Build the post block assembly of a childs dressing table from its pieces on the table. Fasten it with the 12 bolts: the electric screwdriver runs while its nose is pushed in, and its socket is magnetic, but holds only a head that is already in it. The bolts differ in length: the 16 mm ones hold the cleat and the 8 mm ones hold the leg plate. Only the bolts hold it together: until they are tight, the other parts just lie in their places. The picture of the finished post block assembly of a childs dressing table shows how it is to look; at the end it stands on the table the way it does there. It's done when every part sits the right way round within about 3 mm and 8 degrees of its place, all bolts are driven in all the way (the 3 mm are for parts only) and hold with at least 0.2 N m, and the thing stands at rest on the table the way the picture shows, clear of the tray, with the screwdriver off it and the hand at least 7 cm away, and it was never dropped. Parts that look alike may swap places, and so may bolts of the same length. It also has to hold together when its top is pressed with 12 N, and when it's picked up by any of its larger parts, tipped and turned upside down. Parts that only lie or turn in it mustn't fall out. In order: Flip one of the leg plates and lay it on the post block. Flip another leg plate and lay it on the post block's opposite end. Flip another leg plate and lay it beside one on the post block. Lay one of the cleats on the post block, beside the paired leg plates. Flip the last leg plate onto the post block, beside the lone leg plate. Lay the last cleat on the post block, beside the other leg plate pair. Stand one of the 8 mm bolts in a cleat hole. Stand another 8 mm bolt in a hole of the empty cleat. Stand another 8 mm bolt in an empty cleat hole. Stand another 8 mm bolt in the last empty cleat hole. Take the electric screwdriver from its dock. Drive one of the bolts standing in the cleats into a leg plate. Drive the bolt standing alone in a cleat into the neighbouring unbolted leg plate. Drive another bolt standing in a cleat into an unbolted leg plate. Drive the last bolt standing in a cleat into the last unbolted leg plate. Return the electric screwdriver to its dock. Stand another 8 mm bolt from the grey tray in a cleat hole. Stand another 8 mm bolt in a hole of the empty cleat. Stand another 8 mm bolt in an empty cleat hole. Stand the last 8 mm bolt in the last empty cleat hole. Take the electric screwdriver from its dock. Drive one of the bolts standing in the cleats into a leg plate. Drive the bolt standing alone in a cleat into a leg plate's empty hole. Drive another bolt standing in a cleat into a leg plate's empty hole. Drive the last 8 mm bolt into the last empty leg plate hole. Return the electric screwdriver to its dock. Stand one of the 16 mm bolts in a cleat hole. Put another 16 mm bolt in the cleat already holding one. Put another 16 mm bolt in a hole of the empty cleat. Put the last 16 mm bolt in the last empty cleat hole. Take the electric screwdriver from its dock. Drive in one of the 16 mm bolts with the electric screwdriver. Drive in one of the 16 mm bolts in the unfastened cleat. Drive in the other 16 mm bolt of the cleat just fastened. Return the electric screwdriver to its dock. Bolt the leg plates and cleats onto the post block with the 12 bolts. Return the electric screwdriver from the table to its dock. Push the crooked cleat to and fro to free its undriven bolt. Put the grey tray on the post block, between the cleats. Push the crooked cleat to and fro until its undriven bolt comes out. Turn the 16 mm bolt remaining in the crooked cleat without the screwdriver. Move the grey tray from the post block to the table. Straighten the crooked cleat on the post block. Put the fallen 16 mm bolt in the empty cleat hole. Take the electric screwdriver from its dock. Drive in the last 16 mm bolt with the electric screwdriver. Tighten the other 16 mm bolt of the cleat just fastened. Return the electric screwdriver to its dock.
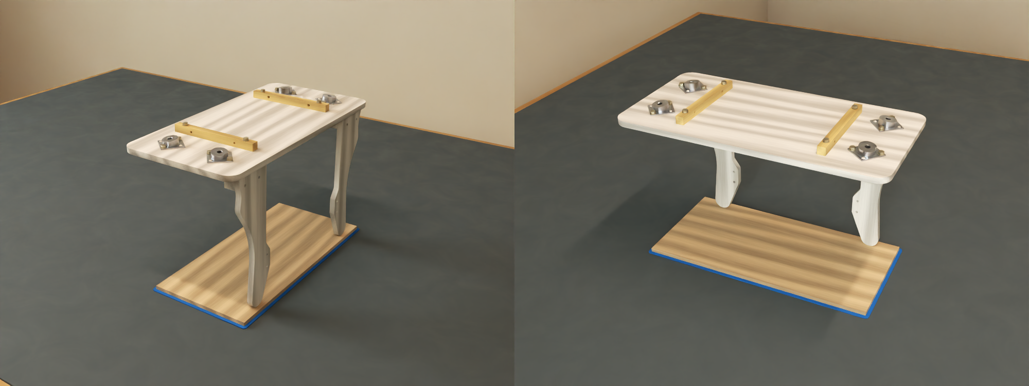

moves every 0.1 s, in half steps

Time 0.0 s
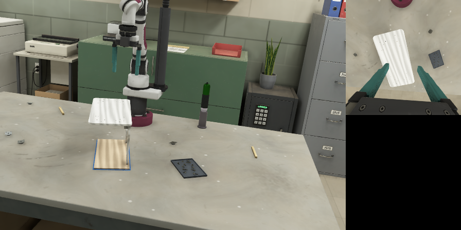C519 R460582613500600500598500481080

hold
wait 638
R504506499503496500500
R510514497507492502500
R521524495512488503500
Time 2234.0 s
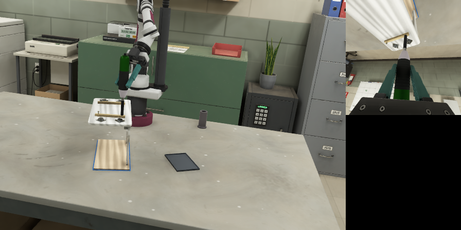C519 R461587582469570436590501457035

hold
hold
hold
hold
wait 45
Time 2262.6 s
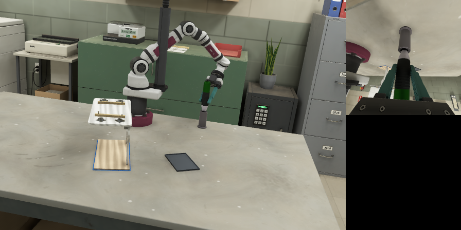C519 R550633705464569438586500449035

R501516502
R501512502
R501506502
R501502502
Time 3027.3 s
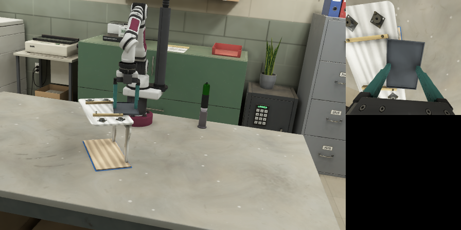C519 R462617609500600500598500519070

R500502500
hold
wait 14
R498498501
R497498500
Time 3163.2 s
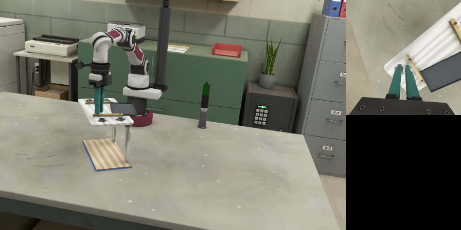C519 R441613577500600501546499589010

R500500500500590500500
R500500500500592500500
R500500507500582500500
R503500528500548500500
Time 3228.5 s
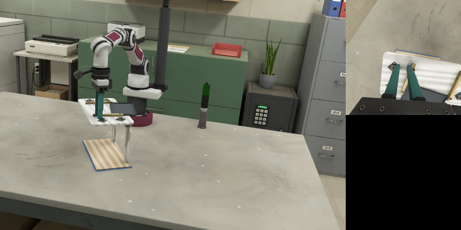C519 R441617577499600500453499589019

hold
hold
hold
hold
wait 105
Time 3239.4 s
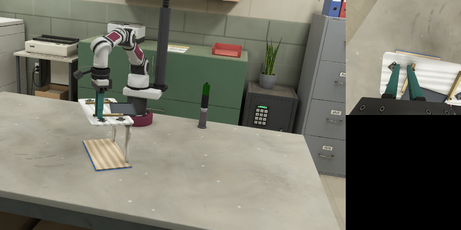C519 R441617577499600500453499589019

hold
hold
hold
hold
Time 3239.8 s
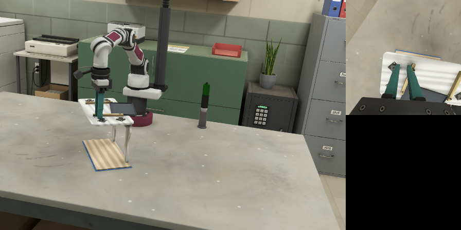C519 R441617577499600500453499589019

hold
hold
hold
hold
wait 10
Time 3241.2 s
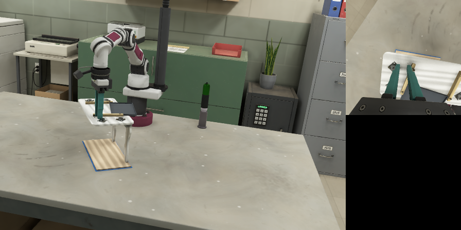C519 R441617577499600500453499589019

hold
hold
hold
hold
hold
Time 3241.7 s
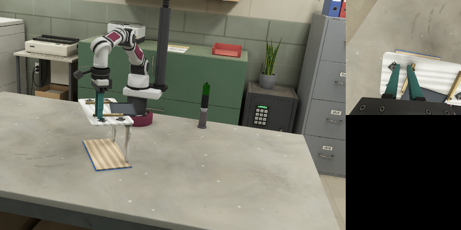C519 R441617577499600500453499588019

hold
hold
hold
hold
hold
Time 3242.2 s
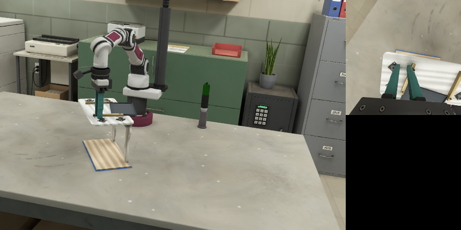C519 R441617577499600500453499588019

hold
hold
hold
hold
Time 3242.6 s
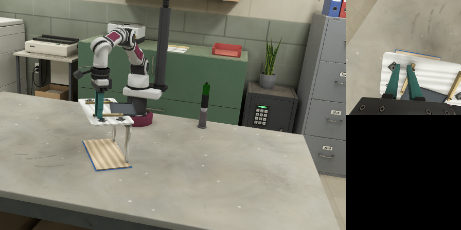C519 R441617577499600500453499589018

hold
hold
hold
hold
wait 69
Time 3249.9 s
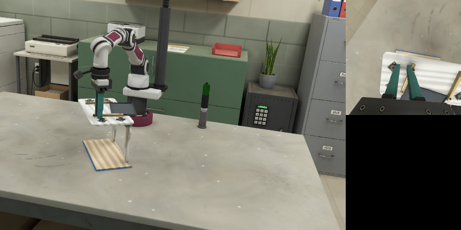C519 R441617577499600500453499588018

R500502500502500499491
hold
hold
hold
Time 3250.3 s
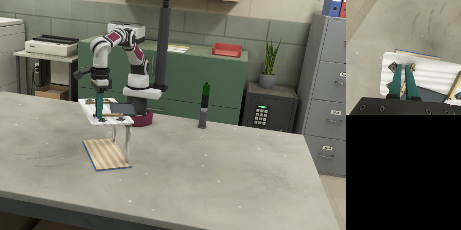C519 R441617577500600501453499588009

R500500503
R500494500
R500486500
R500480500
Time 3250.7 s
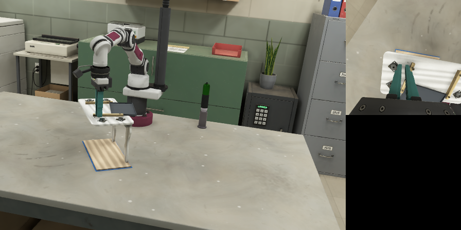C519 R441615577500600501453499588009

R500478500498502501500
R500484500500526500500
R500494500500562500500
R500500500500584500500
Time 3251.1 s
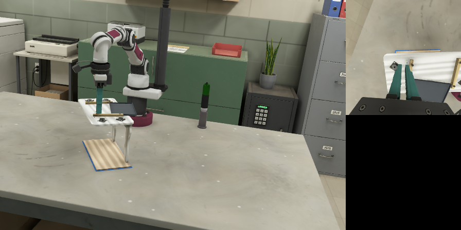C519 R441613577499600501480499598009

R500500500500590500500
R500500500500590500500
R500500500500590500500
R503500500502590499500
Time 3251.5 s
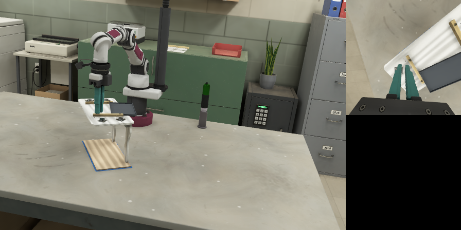C519 R441612577500600500544500590009

R503500500502590499500
R500500500500590500500
R500500500500588500500
R502500516500564500500
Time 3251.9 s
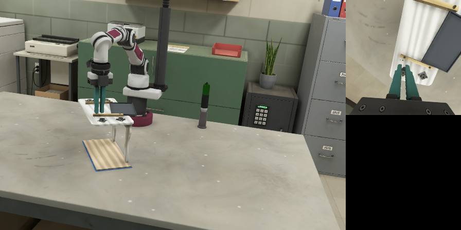C519 R442613577500600500589500546009

R507498540500530500500
R509498556
R511498559502500499540
R509500543503498500540
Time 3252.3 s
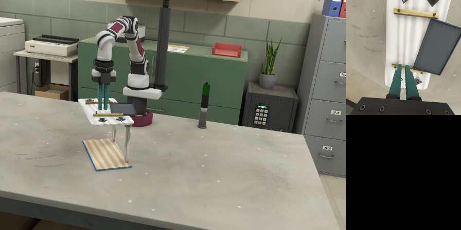C519 R443612587500600500592500540009

R505500521503498500540
R501500504503498500540
R500500500500500500540
R500500500500500500531
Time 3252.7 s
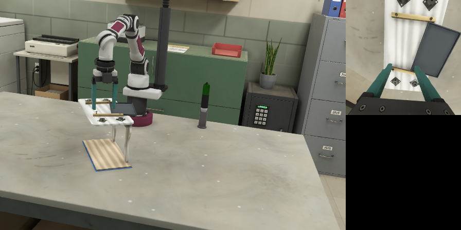C519 R444613590500600500592500540063

hold
hold
hold
R500506500
R500514500
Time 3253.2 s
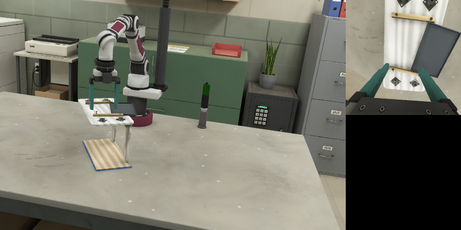C519 R444613590500600501592500540080

R500518500
R500516500
R500512500
R499510498
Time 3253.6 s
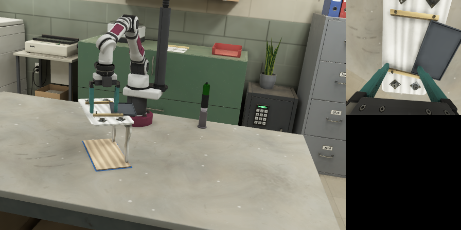C519 R444616590500600501591500540080

hold
hold
R500500500
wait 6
R496500498
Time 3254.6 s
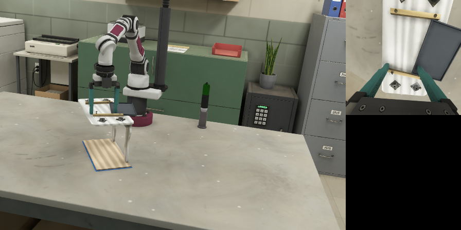C519 R444617589500600501591500540080

R493500498
R494500495
R498500494
R501500492
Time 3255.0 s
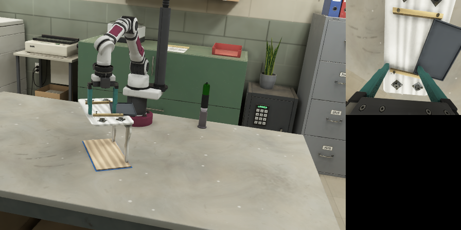C519 R443617588500600501591500540080

R503500490
hold
R502502499
R500502500500500500480
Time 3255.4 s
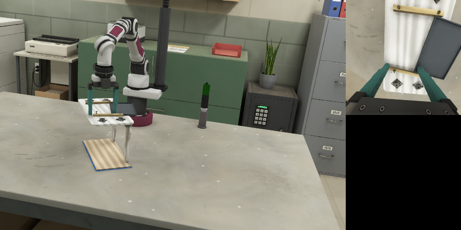C519 R443617587500600501591500540080

R500500500
hold
hold
hold
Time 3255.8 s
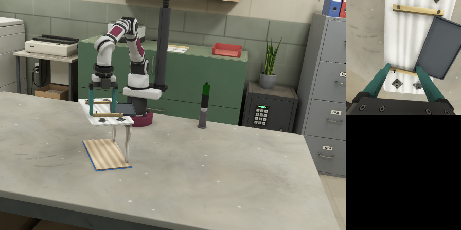C519 R443617587500600501592500540072

hold
hold
hold
hold
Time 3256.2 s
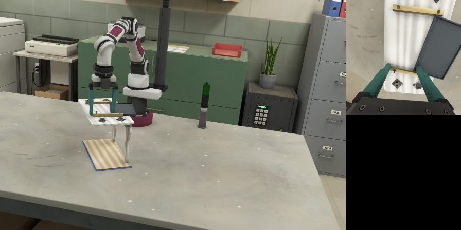C519 R443617587500600501592500540072

hold
hold
hold
hold
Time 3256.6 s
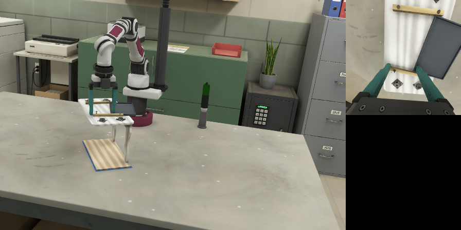C519 R443617587500600501592500540072

hold
hold
hold
hold
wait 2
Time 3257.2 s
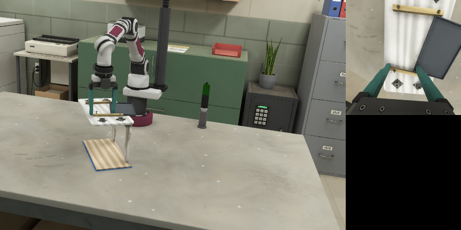C519 R443617587500600501592500540072

hold
hold
hold
hold
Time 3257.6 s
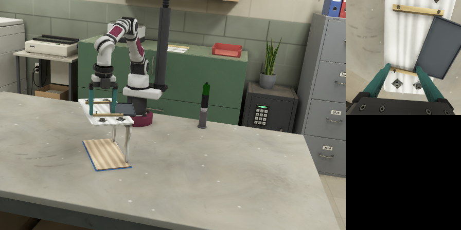C519 R443617587500600501592500540072

hold
hold
hold
hold
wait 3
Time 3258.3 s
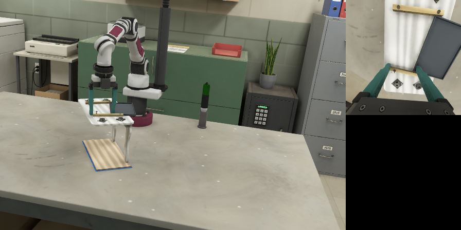C519 R443617587500600501592500540072

hold
hold
hold
hold
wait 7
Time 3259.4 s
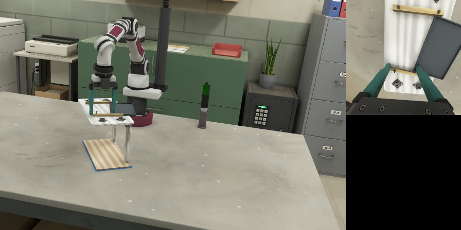C519 R443617587500600501592500540071

hold
hold
hold
hold
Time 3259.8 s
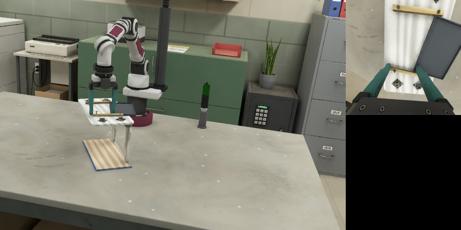C519 R443617587500600501592500539071

hold
hold
hold
hold
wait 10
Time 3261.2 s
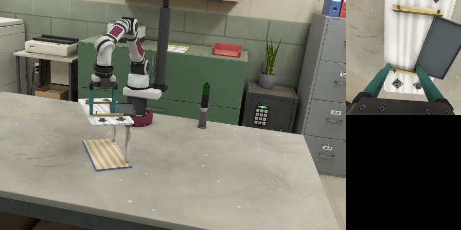C519 R443617587500600501592500539071

hold
hold
hold
hold
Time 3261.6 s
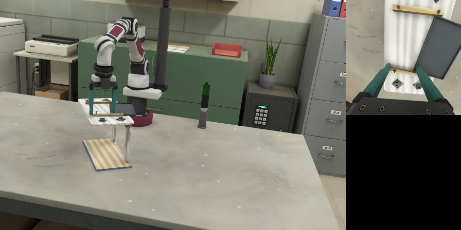C519 R443617587500600501592500539071

hold
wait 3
R501500502500498500514
hold
hold
